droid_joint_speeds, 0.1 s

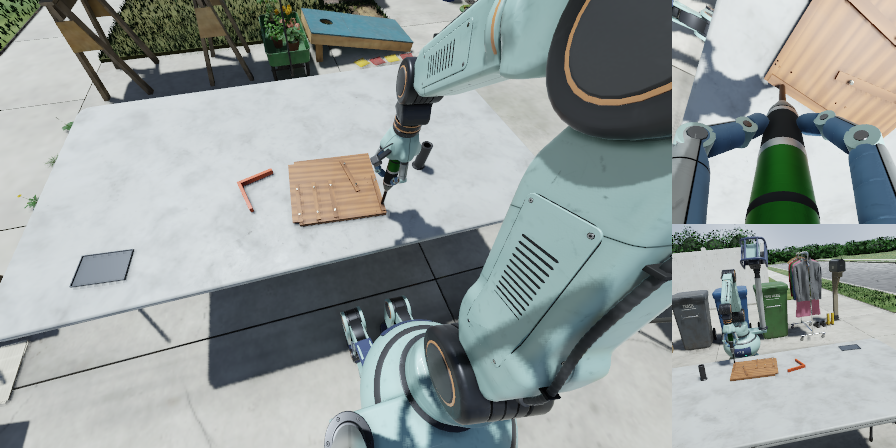R joints 8 8 111 3 50 -8, 405 -55 166, 0 0 -100, 100 -2 0, 28, tips 0 -23 145, 18 10 146, -18 11 146. Torso joints 180. Base. Head -14 62. Camera 39 195 650, 46 -11 -88, -24 -97 0

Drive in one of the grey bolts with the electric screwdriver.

[0.00, 0.01, 0.00, 0.00, -0.01, 0.00, 0.91, 0.000, 0.000, 0.000, 0.000, 0.000, 0.000, 0.000, 0.000, 0.000, 0.000, 0.000, 0.000, 0.00, 0.00, 0.00]
